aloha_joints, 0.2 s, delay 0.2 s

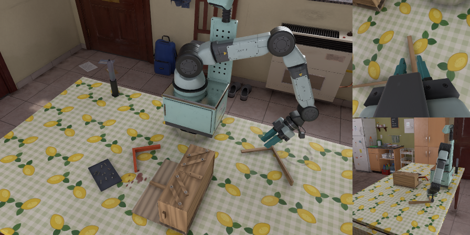R joints -106 67 -12 89 -8 64 162, 15 356 813, 37 -57 -73, -85 -52 -3, 31. Camera 1009 379 1735, -69 -33 -64, -42 91 -2
[-1.844, 1.165, -0.204, 1.558, -0.133, 1.121, 2.830, 0.33]

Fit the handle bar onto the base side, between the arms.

[-1.847, 1.184, -0.202, 1.543, -0.131, 1.116, 2.836, 0.33]
